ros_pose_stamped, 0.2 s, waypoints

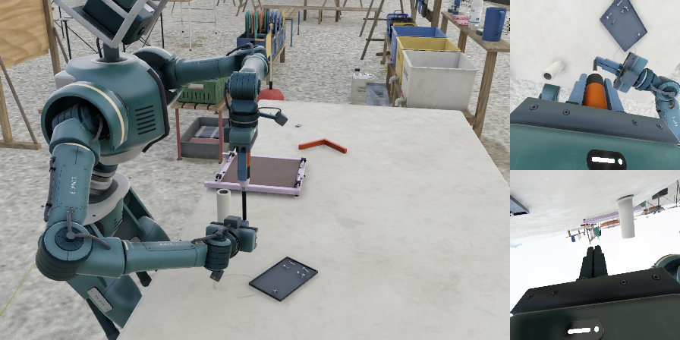R 386 -121 99, 9 97 -23, -100 9 0, 1. L 386 -110 238, 0 0 -100, 1 -100 0, 30. Base. Camera 602 -1196 738, -16 90 -41, 98 17 1
right_pose: {position: {x: 0.3864, y: -0.1212, z: 0.0989}, orientation: {x: -0.531, y: 0.579, z: 0.416, w: 0.458}}
right_gripper: {position: 0.0011}
left_pose: {position: {x: 0.3864, y: -0.1097, z: 0.2383}, orientation: {x: -1.000, y: -0.005, z: 0.002, w: 0.001}}
left_gripper: {position: 0.0302}
base: {forward: 0.0000, left: 0.0000, turn_left: 0.000}

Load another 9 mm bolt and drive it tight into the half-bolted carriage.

right_pose: {position: {x: 0.3861, y: -0.1213, z: 0.0990}, orientation: {x: -0.531, y: 0.579, z: 0.416, w: 0.458}}
right_gripper: {position: 0.0161}
left_pose: {position: {x: 0.3864, y: -0.1097, z: 0.2403}, orientation: {x: -1.000, y: -0.005, z: -0.001, w: 0.002}}
left_gripper: {position: 0.0000}
base: {forward: 0.0000, left: -0.0001, turn_left: 0.000}
